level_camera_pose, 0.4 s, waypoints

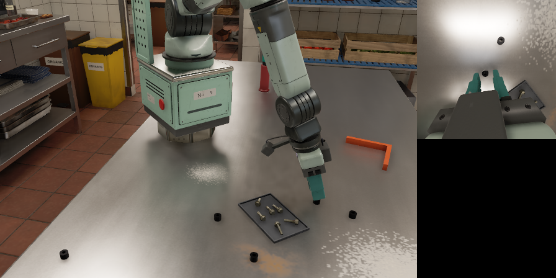R 258 516 733, 30 95 -2, -4 0 -100, 30. Camera 1318, 0 46 89, 100 0 0
R564629433530595498496500400030

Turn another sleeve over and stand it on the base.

R565635434557582498496500400030
